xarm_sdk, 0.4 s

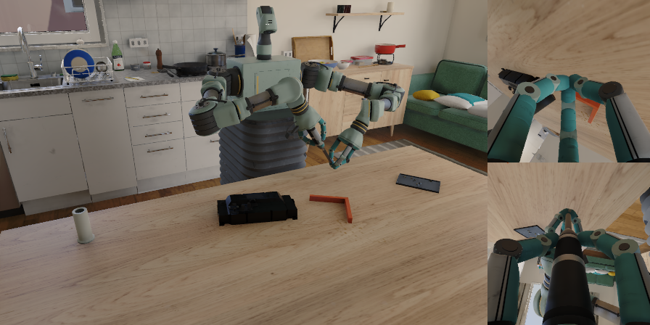R 433 13 189, 0 56 -83, -95 25 17, 23, tips 0 -21 146, 19 9 146, -15 8 144. L 434 94 80, 0 -58 -81, 0 81 -58, 0, tips 0 7 147, 5 -3 145, -4 -3 145. Base. Camera 1375 -708 625, -83 38 -41, 42 91 -1
right.set_servo_cartesian([433.4, 13.0, 188.9, 168.3, 32.5, -111.0])
right.set_gripper_position(138)
right.move_thumb(0.0, -21.0, 145.6)
right.move_index(18.6, 9.4, 145.9)
right.move_middle(-14.9, 7.8, 143.9)
left.set_servo_cartesian([433.6, 93.8, 79.9, -144.6, 0.1, 179.9])
left.set_gripper_position(0)
left.move_thumb(0.0, 6.9, 146.7)
left.move_index(4.8, -2.7, 145.5)
left.move_middle(-4.0, -3.0, 145.5)
base.move(0.0, 0.0, 0.0)

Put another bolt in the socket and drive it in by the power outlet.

right.set_servo_cartesian([430.0, 17.9, 187.7, 167.8, 32.6, -112.0])
right.set_gripper_position(49)
right.move_thumb(2.0, 2.0, 133.5)
right.move_index(-7.5, -11.4, 125.9)
right.move_middle(2.1, -3.1, 132.9)
left.set_servo_cartesian([433.5, 93.7, 79.9, -144.6, 0.1, 179.9])
left.set_gripper_position(75)
left.move_thumb(0.0, -9.9, 136.5)
left.move_index(-13.9, 8.0, 131.9)
left.move_middle(14.5, 8.6, 131.8)
base.move(0.0, -0.1, 0.0)
